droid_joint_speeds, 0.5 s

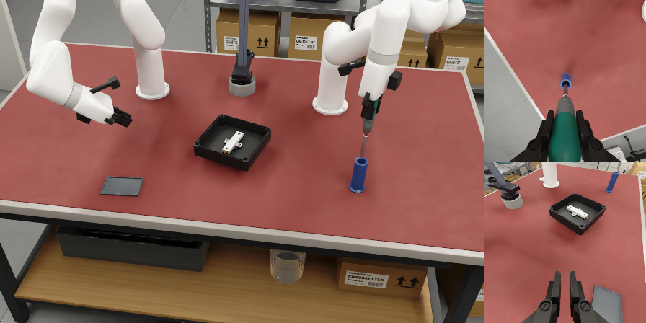R joints -60 25 51 113 22 81 -132, 474 -289 933, -33 70 -64, 90 43 0, 12. L joints -91 58 114 110 -50 98 -87, 488 419 1051, 0 -3 -100, -90 44 -1, 30. Camera 1718 254 1869, -76 -11 -64, -15 99 0

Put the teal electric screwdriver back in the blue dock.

[0.00, 0.00, 0.00, 0.00, 0.00, 0.00, 0.00, 0.87, -0.04, 0.10, -0.16, 0.23, -0.15, -0.20, 0.04, 1.00]
